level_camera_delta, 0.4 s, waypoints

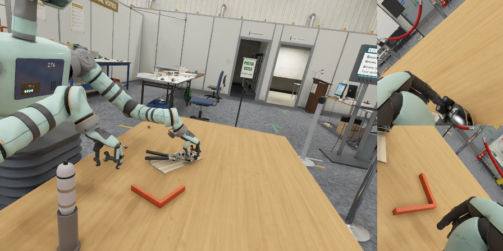R -191 326 560, -1 100 0, 100 1 -4, 29, tips 13 11 105, 12 68 106, 5 36 62. L 74 416 865, 11 99 -4, -99 10 -14, 14, tips 13 -22 104, 13 -59 105, 5 -38 54. Base. Camera 449, 4 30 95, 99 -14 0

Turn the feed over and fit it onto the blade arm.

R500500500500500500499t500500500i500500500m499501500 L499501501500500500501t500502500i500499500m500500500 B500500500
